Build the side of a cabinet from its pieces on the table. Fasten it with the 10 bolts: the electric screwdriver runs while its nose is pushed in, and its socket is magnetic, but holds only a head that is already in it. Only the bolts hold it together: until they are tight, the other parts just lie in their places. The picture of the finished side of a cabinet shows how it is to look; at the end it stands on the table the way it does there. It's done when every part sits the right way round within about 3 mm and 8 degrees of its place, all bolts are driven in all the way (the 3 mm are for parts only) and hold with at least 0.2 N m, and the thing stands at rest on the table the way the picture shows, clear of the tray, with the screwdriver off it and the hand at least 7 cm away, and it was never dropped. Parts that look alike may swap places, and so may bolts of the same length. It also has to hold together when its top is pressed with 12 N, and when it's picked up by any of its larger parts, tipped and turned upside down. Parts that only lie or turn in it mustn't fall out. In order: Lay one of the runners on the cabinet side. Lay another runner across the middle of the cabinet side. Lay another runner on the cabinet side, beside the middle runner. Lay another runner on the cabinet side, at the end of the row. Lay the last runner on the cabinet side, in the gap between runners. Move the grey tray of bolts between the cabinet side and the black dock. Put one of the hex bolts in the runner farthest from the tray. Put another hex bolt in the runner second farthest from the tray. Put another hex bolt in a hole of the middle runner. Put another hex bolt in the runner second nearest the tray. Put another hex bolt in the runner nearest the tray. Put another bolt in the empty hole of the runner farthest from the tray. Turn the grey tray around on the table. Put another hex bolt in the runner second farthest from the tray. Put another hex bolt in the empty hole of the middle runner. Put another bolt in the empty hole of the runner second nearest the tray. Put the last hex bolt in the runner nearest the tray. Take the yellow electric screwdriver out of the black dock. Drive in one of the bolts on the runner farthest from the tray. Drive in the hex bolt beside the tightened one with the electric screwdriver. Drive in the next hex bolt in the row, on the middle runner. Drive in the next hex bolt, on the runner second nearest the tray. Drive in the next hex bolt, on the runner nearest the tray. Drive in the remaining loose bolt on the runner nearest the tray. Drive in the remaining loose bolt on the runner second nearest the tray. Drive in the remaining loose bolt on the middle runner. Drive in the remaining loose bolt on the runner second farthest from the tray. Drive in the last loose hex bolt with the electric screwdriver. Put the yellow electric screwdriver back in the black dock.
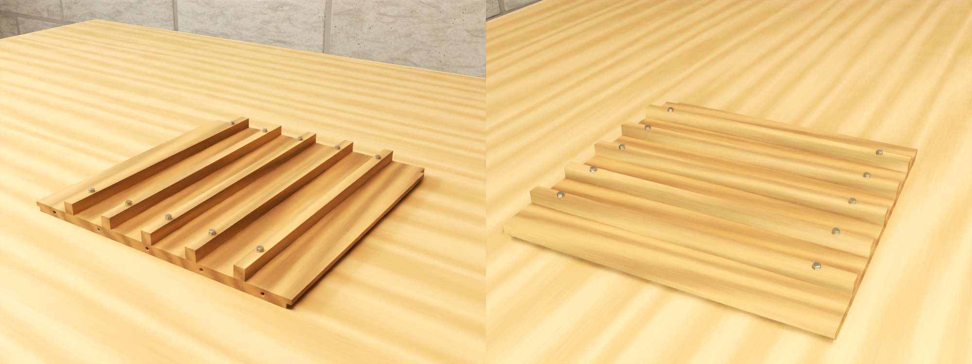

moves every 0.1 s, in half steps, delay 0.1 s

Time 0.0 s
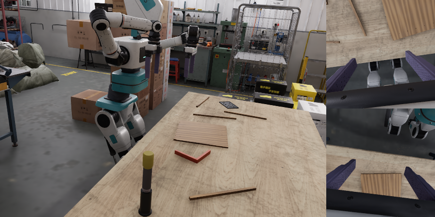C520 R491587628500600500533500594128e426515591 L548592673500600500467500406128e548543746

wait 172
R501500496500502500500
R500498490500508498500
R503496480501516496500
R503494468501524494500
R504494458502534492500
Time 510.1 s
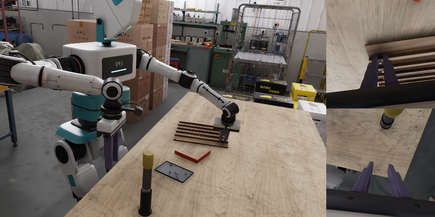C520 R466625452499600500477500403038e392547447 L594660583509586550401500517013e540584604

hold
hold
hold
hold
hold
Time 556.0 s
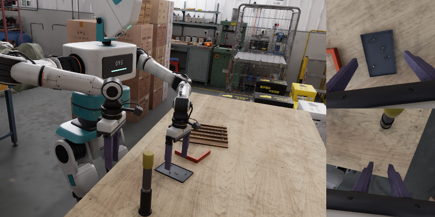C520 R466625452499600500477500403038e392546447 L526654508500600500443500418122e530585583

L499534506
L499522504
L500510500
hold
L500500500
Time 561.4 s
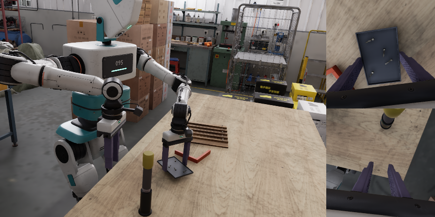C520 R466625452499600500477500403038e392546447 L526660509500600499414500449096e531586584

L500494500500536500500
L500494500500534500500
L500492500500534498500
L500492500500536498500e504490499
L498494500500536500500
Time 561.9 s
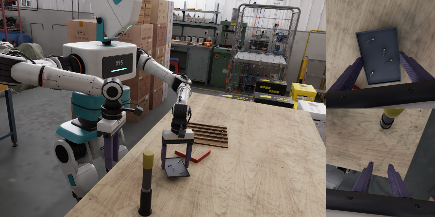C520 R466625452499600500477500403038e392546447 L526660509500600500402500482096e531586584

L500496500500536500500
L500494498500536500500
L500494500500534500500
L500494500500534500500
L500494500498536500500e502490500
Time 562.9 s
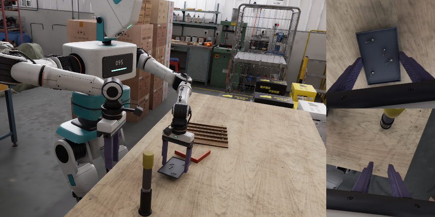C520 R466625452499600500477500403038e392546447 L526660509499600500413499549096e531583583

L500492500500536500500
L499492498500536500500
L498494500500536500500
L500494500500534500500e504492499
L502494500498534500500
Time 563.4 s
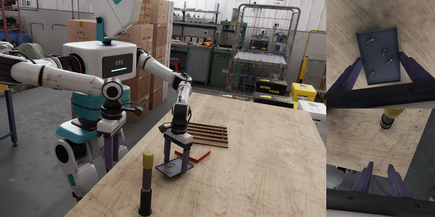C520 R466625452499600500477500403038e392546447 L525660509499600500436499577096e531583583

L502494500498536500500
L498492500500536500500
L498494500502536500500
L500494500500536500500
L501496502498534500500e502492500
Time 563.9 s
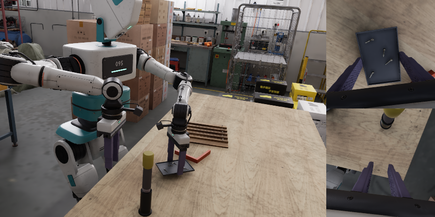C520 R466625452499600500477500403038e392546447 L525660509499600501466499594096e531582583

L501494502500534500500
L500494500500536500500
L498496500500536498500
L500494500500534498500
L498494500500534500500
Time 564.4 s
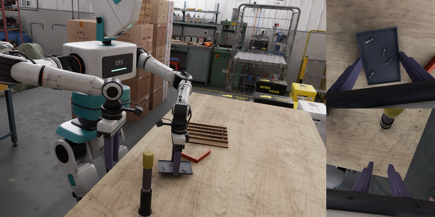C520 R466625452499600500477500403038e392546447 L526660509500600501500499600096e531581583

L500498500500532500500
L500502498500526500500
L500504498500520500500
L500504500500514500500
L500506502500510500500
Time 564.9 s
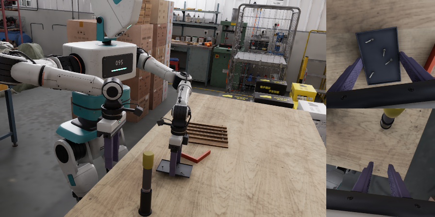C520 R466625452499600500477500403038e392546447 L526662509500600501527499596096e531581582

L498506500498506500500
L498504500
L500500502500500500500
L500496502
hold
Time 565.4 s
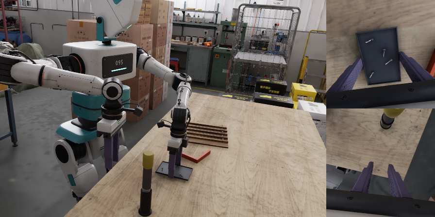C520 R466625452499600500477500403038e392546447 L525665509500600501532499595096e531583582

hold
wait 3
L500496500
L500498500
L500500500
L500500500
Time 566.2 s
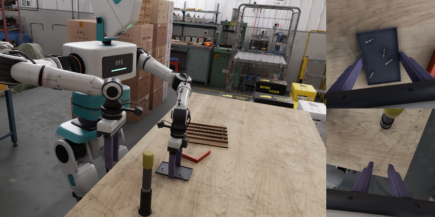C520 R466625452499600500477500403038e392546447 L525665509500600501532499595096e530583582

L500500500
L500498500
L500500500
L500502500
L500494500
hold
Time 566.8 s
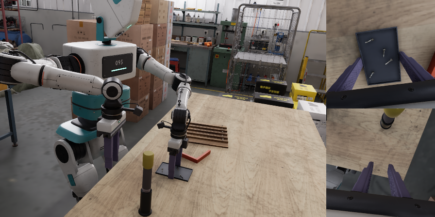C520 R466625452499600500477500403038e392546447 L525666509500600501532500595096e530583582

hold
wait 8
L500500500500500500520
hold
hold
hold
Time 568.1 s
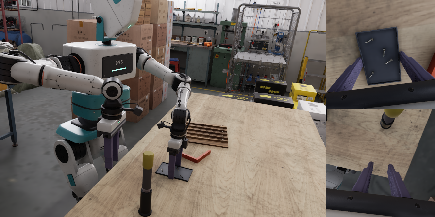C520 R466625452499600500477500403038e392546447 L525666509500600501532500595096e530583582

hold
hold
L498500501
L498492501
L500484500
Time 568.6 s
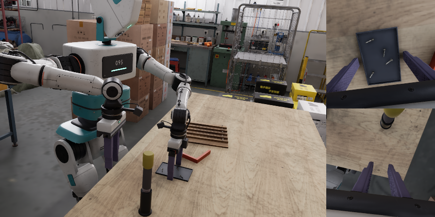C520 R466625452499600500477500403038e392546447 L525665509500600501532499595116e530583582

L500474500500498500500
L498468500500494500460
L499470498500486500460
L499474496502478500460
L497482493502472500460
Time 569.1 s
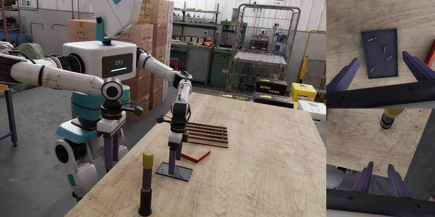C520 R466625452499600500477500403038e392546447 L525658508500600501525499597102e531580583

L494488490500466500460
L494490492500464500460
L494490492500464500460
L494490490500464500472
L494492492500462500500
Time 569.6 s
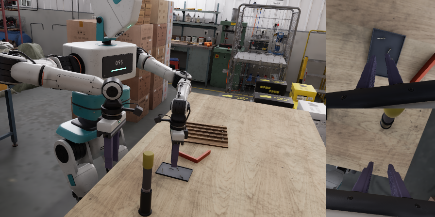C520 R466625452499600500477500403038e392546447 L524655506500600501492499600015e530580581

L495492495500462500500e499492496
L495492495500464500500
L494490492500464500500
L494490492500464500500
L494490490500464500500
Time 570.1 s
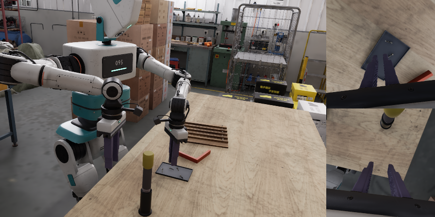C520 R466625452499600500477500403038e392546447 L522652504499600501458499591014e529579579

L496490491500464500500
L496490493500464500500
L496490493500464500500
L494490490500464498500
L494490490500464498500
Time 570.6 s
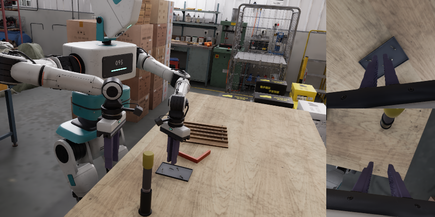C520 R466625452499600500477500403038e392546447 L521649502499600500429499570014e528578577

L494490492500464500500
L496490493500464500500
L497492493500466500500
L497492493498468500500e499492496
L497494495498476500500
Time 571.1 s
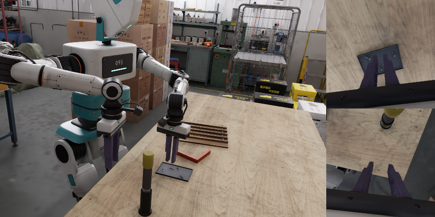C520 R466625452499600500477500403038e392546447 L520647500500600500410500543014e526578575

L497496497500484500500
L496498499500490500500
hold
hold
hold
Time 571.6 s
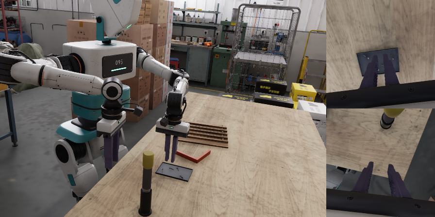C520 R466625452499600500477500403038e392545446 L519646499500600499405500532014e526577574

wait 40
L500500500500500500503
L498502501496498501500
L495504503487496503500
L495506505479494503500
L494508507474492504496
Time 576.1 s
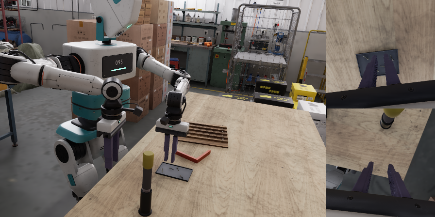C520 R466625452499600500477500403038e392545447 L518646500499600495405501531017e528578578

L490508508472490506500
L490508508470488507500
L490508508468490507506
L492508508468490507500
L492506508468488507500
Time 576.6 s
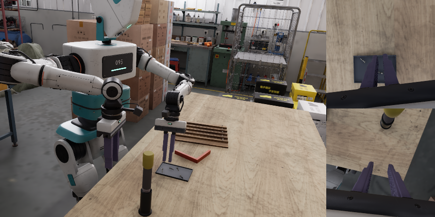C520 R466625452499600500477500403038e392545447 L516649502496593465402504520013e536587596

L492504508468490507500
L492504508466490506500e501532576
L492506508468490507500
L491506510468490507500
L492506508470490505500
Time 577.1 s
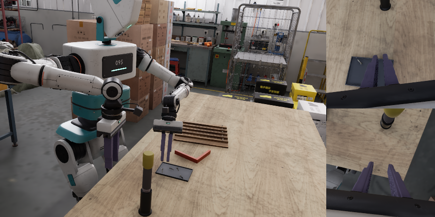C520 R466625452499600500477500403038e392546447 L514650504496578437400502509013e537596617

L494514509474492504500
L496522507481494504500
L497532505487496503500
L500536502
L500532500498498500500
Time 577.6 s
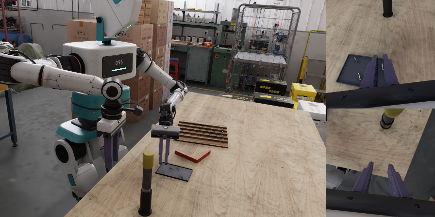C520 R466625452499600500477500403038e392546447 L512656507498564424400500502013e531606630

L499524498
L500514500500500500500
hold
hold
hold
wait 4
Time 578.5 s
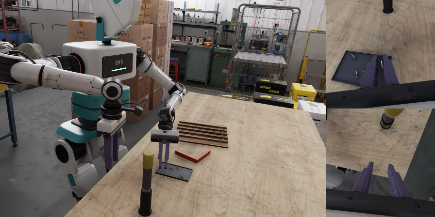C520 R466625452499600500477500403038e392545447 L512660506498564423400500502013e529608631

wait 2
L498502500
L498506500
L498510500
L500508500
L500506500
hold
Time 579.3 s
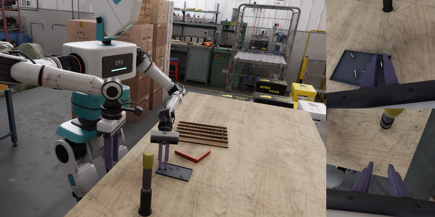C520 R466625452499600500477500403038e392545447 L512662506498564423400500502013e529609631

L500504502
hold
L500504500
L500504500
L500504500
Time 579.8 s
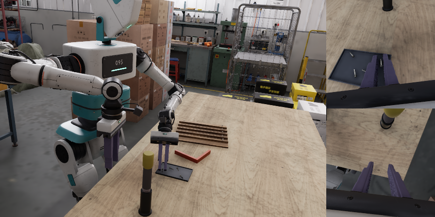C520 R466625452499600500477500403038e392545447 L512663506498564423400500502013e528609631

L500504500
L500506500
hold
L500500500
hold
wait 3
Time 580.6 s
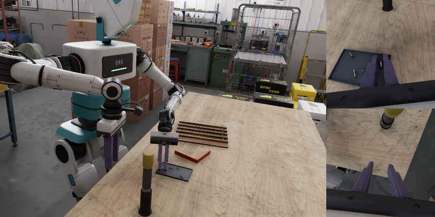C520 R466625452499600500477500403038e392546447 L512663506498564423400500502013e528610631

hold
hold
hold
hold
L502502500
L502502500500500500487
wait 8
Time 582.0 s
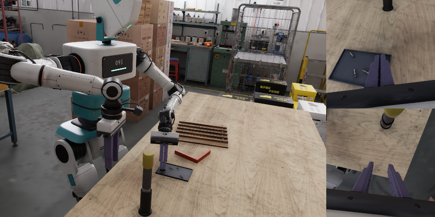C520 R466625452499600500477500403038e392545447 L512663506498564423400500502002e528609631

hold
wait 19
L500500500
L499490504502500500500
L502476511504500499500
L506466526509502498500
